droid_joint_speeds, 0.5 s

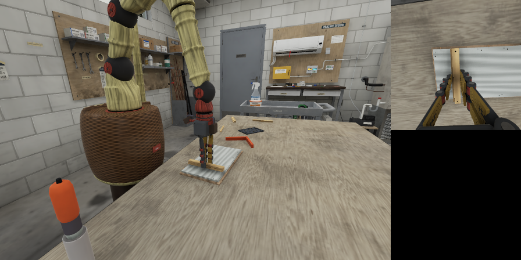R joints 5 19 41 104 -1 15 0, 472 -37 806, 0 0 -100, 8 100 0, 22. Torso joints 255. Base. Camera 720 -636 1141, -41 86 -29, 91 42 -3

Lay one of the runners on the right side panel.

[0.00, 0.03, 0.01, -0.02, 0.00, -0.02, 0.00, 0.88, 0.000, 0.000, 0.000, 0.000]
